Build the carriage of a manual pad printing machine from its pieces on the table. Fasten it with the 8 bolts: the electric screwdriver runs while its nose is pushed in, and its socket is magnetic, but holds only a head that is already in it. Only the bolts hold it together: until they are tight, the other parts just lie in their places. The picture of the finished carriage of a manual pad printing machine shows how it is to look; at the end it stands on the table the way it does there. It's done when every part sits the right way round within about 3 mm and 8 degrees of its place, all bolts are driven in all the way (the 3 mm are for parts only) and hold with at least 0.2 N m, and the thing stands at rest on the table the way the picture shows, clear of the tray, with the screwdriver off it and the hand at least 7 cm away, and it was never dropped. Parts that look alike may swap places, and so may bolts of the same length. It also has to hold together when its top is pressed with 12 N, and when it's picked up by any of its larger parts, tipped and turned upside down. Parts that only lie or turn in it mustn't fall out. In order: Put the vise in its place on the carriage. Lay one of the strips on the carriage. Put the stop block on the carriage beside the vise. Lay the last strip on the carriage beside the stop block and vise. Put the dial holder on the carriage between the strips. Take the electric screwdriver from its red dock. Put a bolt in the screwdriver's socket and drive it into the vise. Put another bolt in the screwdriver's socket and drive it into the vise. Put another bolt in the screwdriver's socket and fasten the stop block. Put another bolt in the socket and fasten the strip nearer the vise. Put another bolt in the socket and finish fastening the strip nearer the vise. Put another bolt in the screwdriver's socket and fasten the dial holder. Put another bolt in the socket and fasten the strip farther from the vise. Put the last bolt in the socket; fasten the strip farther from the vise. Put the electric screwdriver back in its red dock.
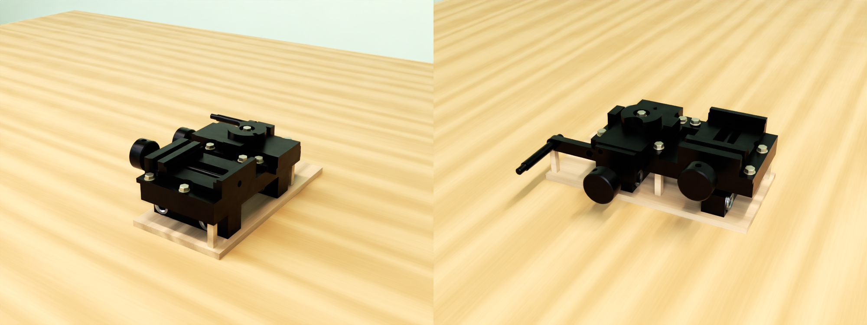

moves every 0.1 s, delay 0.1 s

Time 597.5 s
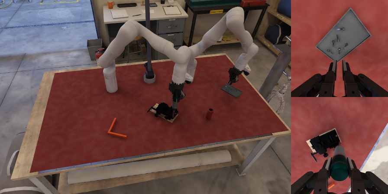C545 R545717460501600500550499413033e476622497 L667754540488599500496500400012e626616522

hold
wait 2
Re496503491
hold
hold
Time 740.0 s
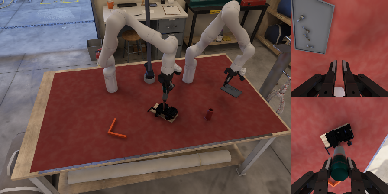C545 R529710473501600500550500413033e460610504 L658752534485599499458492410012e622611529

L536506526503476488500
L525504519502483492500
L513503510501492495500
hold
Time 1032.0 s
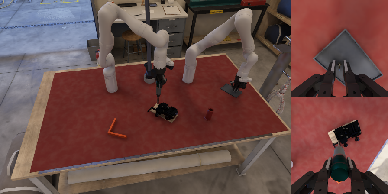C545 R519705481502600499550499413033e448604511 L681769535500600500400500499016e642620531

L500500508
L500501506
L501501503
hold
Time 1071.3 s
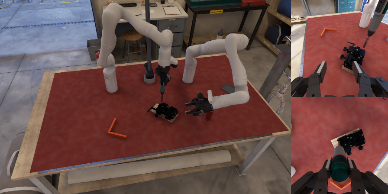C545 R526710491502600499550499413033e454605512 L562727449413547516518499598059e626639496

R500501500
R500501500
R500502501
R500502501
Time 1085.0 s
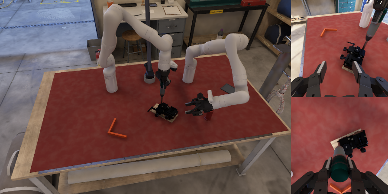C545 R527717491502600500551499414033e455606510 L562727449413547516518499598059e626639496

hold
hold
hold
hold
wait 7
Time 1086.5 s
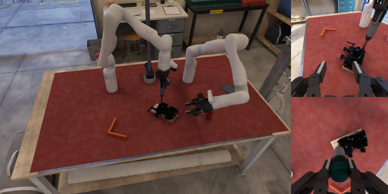C545 R527717491502600500550499413033e455606510 L562727449413547516518499598059e626639496

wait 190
R498503499
R498500499
R498496500
R499492500 L498499502500500501500
R499483500 L491494507501500505500
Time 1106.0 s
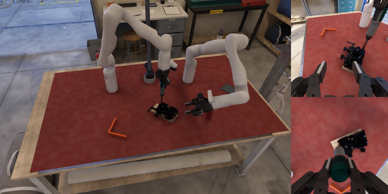C545 R526716492502600500550499413033e455606510 L562727449413547516518499598059e626639496

R500474496 L483488514502500511500
R501473485 L474482520503500516500
R499476473 L469478524503500520500
R497480462 L467476526503500522500
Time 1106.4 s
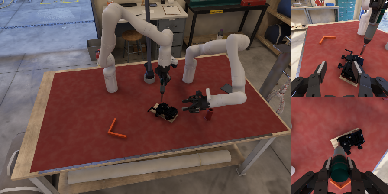C545 R526707487502600499550498413033e453605510 L553721456406531517518499598059e630641497

R496485461 L470479525504500521500
R496490464 L475482521503500517500
R498492474 L482486515502500513500
R499496487 L491492507
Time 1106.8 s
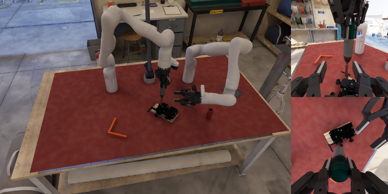C545 R525701472502600500550499413033e454608504 L541713465402504518518500598059e635647495

L498498502
hold
hold
hold
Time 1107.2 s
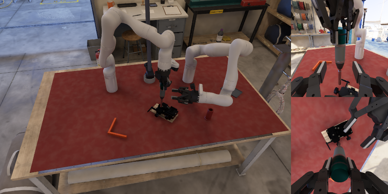C545 R524700470501600499550499413033e454608504 L540711467402500518518500598059e636647495

L500500500
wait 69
L494500502500500501500
L484500504e492501495
L476500505499500501500
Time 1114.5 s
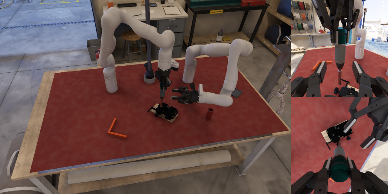C545 R524700470502600499550499413033e454608504 L538712467402500518518500598059e634647494

L475499504499500501500
L478500504
L480500503
L484499503
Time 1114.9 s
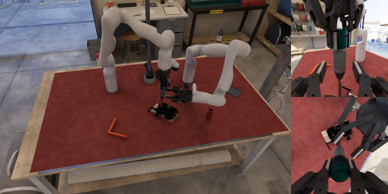C545 R524700470502600499550499413033e454608504 L529712469402499518518501598059e630648492

L487500503
L492500502
L495500501
L497500500
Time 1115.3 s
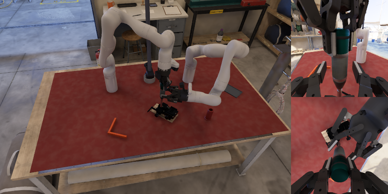C545 R524700470502600499550499413033e454608504 L524711470402499518518501598059e628647491

L498499501
L499499501
L500500500
L500500500500500500460
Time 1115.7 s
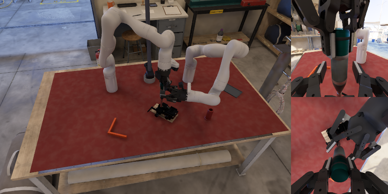C545 R524700470502600499550499413033e454608504 L523711470402499518518501598059e628647491

L500500500500500500460
L500500500500500500460
L500500500500500500460
L500500500500500500467
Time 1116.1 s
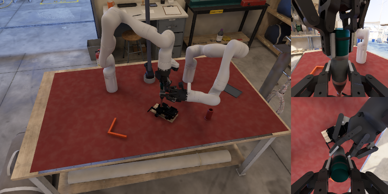C545 R524700470501600499550499413033e454608504 L523711470402499518518501598033e628647491

hold
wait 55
R500500500500500500519
hold
L500500500
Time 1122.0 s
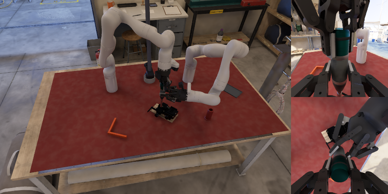C545 R524700470502600499550499413043e454608504 L523711470402499518518501598033e628647491

hold
hold
R500496500
R500489499
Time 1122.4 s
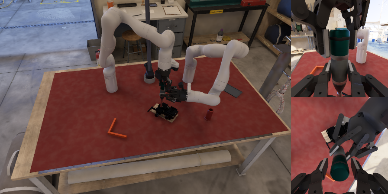C545 R524700470501600499550499413052e454608504 L523711470402499518518501598033e628647491

R499481499
R498475500
R495469500
R490465499
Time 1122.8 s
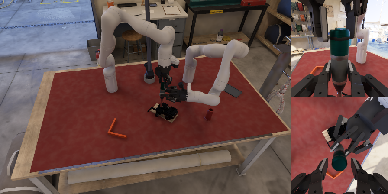C545 R524691470502600499550498413052e452607506 L523711470402499518518501598033e628647491

R476471499
R460483500
R449493500 L508499500500498500500
R446497498 L520497499500496499500
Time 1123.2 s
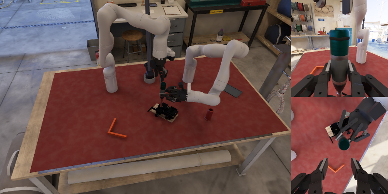C545 R511681470502600499550498413052e442602514 L523711470402499518518501598033e629647491

R446498499 L536496498500494499500e518487519
R447498499 L546495500500492499500
R454498500 L552494499501491499500
R463498500 L553494497501491499500
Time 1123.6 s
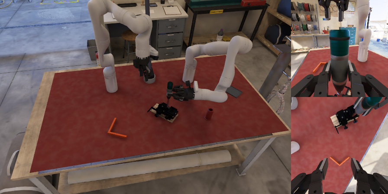C545 R489680470502600499550498413052e431598527 L539710470400501507507500600033e639641501

R478499501 L553495496500491500500
R491500500 L554496497500491500500
R499500500 L554495498500491500500
L555495497500491500500e519495525
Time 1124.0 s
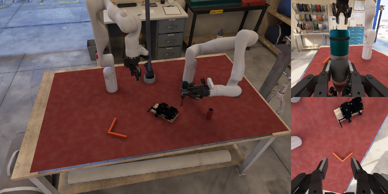C545 R481680470502600499550498413052e429598530 L562708468400501494494500600033e649638513

L555497497500491500500
L554499498500491500500
L553500498500490501500
L553502497500490501500
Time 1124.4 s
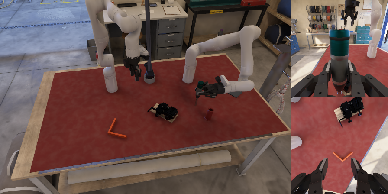C545 R481680470501600499550499413052e429598530 L585707467402502480480500598033e657638523

L550503496500491501500
L547506496500492501500e517512511
L532509497500494501500
L514512498
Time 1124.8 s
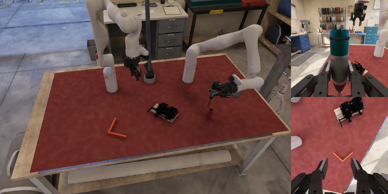C545 R481680470501600499550499413052e429598530 L606709465405501468468499595033e665642528

L501510499
hold
hold
hold
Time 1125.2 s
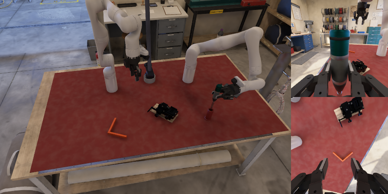C545 R481680470501600499550499413052e429598530 L608712465406500466466499594033e666644528

hold
hold
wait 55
L500501500
L501504500
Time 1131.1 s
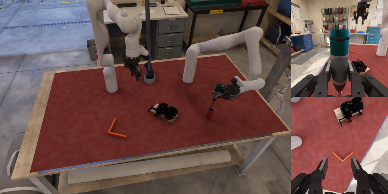C545 R481680470501600499550499413052e429598530 L607712465406501466466499594033e666644528

L501508500500500501500
L501512500
L500518500
L500527500
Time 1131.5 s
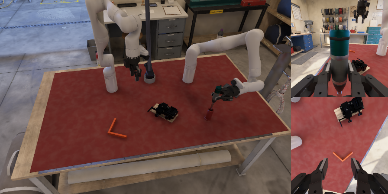C545 R481680470501600499550499413052e429598530 L608718465406500466466499594033e668649526

L500535500
L501537500
L501534501
L501526501e505521492
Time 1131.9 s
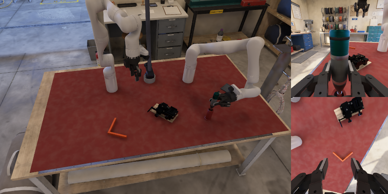C545 R481680470501600499550499413052e429598530 L608733465406499466466499594033e674661523

L501518500
L500509499
L500506500
hold
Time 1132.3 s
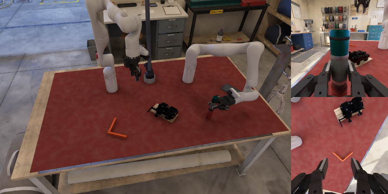C545 R481680470501600499550499413052e429598530 L608738465406499466466500594033e674666521

hold
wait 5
L500502501500500500519
hold
hold
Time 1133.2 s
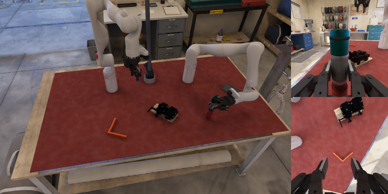C545 R481680470501600499550499413052e429598530 L608738465406499466466500594034e675666521

hold
hold
L504500502
L509499504
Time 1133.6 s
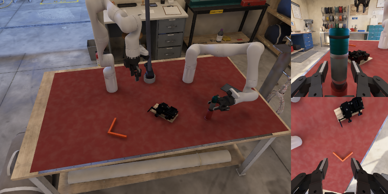C545 R481680470501600499550499413052e429598530 L608738465406499466466500594052e675666521

L517499506
L521499508
L525500510
L525501509
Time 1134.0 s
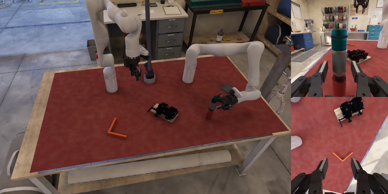C545 R481680470501600499550499413052e429598530 L615738468406499466466500594052e677667525

L522501508
L516501506
L511500503e505503507
hold
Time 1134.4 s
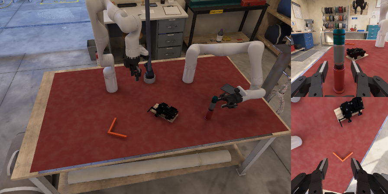C545 R481680470501600499550499413052e429598530 L624738471406499466466500594052e680669528

L500500500
hold
hold
hold
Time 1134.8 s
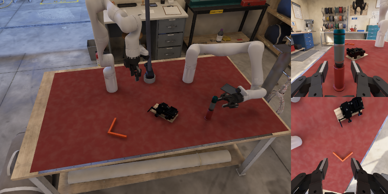C545 R481680470501600499550499413052e429598530 L625738471406499466466500594052e680669529

hold
hold
hold
hold
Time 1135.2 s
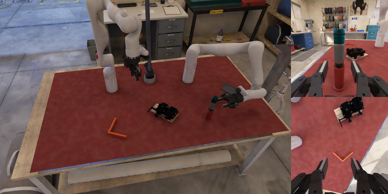C545 R481680470501600499550499413052e429598530 L625738471406499466466500594052e680669528

hold
hold
hold
hold
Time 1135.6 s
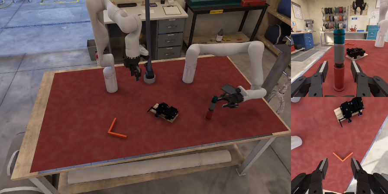C545 R481680470501600499550499413052e429598530 L625738471406499466466500594052e680669528

done
